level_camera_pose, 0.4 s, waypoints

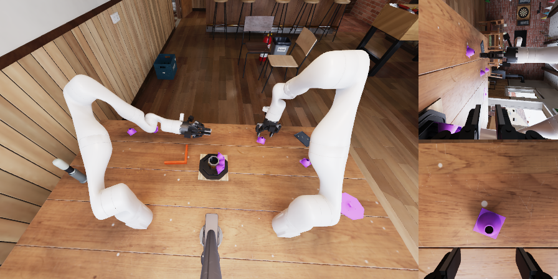R 347 734 619, -1 100 0, 100 1 -5, 69. L -15 656 572, 98 17 -5, 17 -98 -1, 18. Camera 819, 0 79 62, 100 0 0
R587683405499600500600501495069 L496664393598517495517402499018

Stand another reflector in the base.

R587683405499600500600501495066
